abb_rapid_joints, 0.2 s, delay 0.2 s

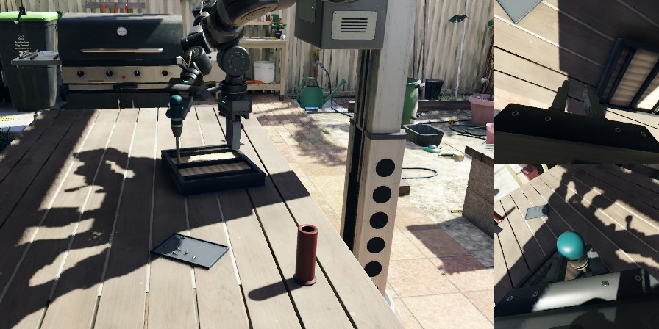R joints 71 22 -106 101 -16 -23 -100, 519 52 200, 32 70 -64, 91 -41 0, 36. L joints 85 44 -113 128 -71 -19 7, 368 281 181, 0 0 -100, 25 -97 0, 28. Torso joints 860. Base. Camera 453 1439 543, -10 -93 -34, -99 10 2
T_ROB_R: MoveAbsJ [70.8,21.7,-105.8,101.0,-15.7,-23.1,-100.2], vmax, fine, tool0;
T_ROB_R: g_MoveTo 36.3;
T_ROB_L: MoveAbsJ [84.7,43.6,-113.3,128.4,-70.5,-19.3,6.8], vmax, fine, tool0;
T_ROB_L: g_MoveTo 28.4;
Set_torso [859.9];
Set_base [0.0,0.0,0.0];

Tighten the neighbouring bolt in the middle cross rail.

T_ROB_R: MoveAbsJ [70.9,21.8,-105.7,101.3,-15.8,-23.4,-100.2], vmax, fine, tool0;
T_ROB_R: g_MoveTo 0.4;
T_ROB_L: MoveAbsJ [84.7,43.6,-113.4,128.6,-70.6,-19.4,6.9], vmax, fine, tool0;
